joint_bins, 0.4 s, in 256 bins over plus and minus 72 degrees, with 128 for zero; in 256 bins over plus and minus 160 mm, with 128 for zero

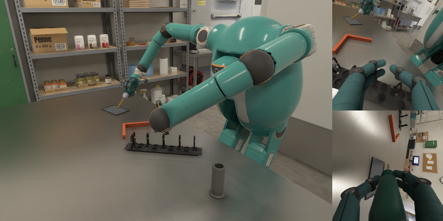R joints 31 101 -83 77 40 63 35, 370 -557 850, 70 58 -42, 30 29 91, 26, tips 0 -23 145, 12 19 146, -12 21 146. L joints 94 37 -105 65 -9 69 168, 438 -8 864, -53 -71 -47, -85 48 23, 8, tips 0 13 146, 12 -12 147, -12 -13 147. Torso joints 461. Base. Camera 889 732 1259, -48 -80 -36, -85 52 -2

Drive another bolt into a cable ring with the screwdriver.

128 128 128 128 128 128 130 22 128 128 128 128 128 128 128 128 128 128 128 128 128 128 128 128 17 128 128 128 128 128 128 128 128 128 128 128 128 128
